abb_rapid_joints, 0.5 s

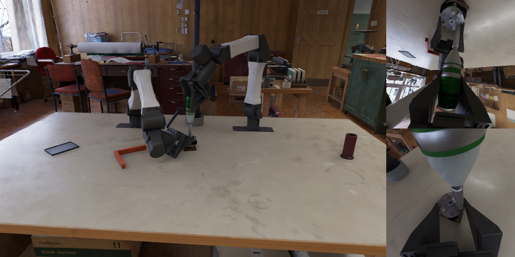R joints 25 49 80 77 37 59, 323 -2 52, -57 62 -54, 73 68 0, 56. L joints 46 -3 104 33 89 -1, 340 7 181, 49 -53 -69, 74 67 0, 36. Camera 1361 104 476, -94 -8 -35, -8 100 0
T_ROB_R: MoveAbsJ [25.0,48.6,80.0,76.9,36.6,59.2], vmax, fine, tool0;
T_ROB_R: g_MoveTo 55.9;
T_ROB_L: MoveAbsJ [45.9,-2.7,103.6,32.9,88.7,-1.0], vmax, fine, tool0;
T_ROB_L: g_MoveTo 36.4;

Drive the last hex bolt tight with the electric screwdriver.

T_ROB_R: g_MoveTo 45.9;
T_ROB_L: MoveAbsJ [45.9,-2.9,104.2,32.3,88.8,-1.0], vmax, fine, tool0;
T_ROB_L: g_MoveTo 26.3;
